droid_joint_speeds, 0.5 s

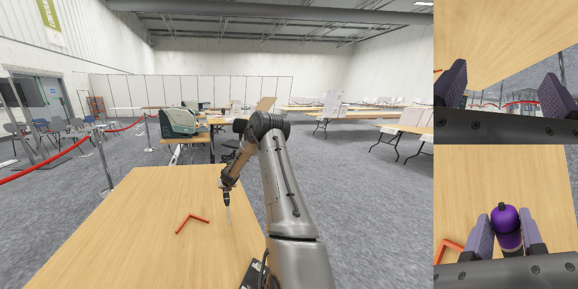R joints -1 133 -70 106 37 -19 -43, 180 -804 945, 13 -66 -74, -98 -20 0, 36. L joints 54 70 -33 127 98 -86 -8, 422 293 1035, 25 -43 -87, 87 50 0, 94. Torso joints 251. Base. Head -85 19. Camera 168 -93 1442, 8 -94 -33, -100 -9 0

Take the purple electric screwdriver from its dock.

[-0.35, 0.06, 0.06, 0.08, 0.24, 0.38, 0.00, 0.72, 0.00, 0.00, 0.00, 0.00, 0.00, 0.00, 0.00, 0.00, 0.000, 0.000, 0.000, 0.000, 0.00, 0.00]
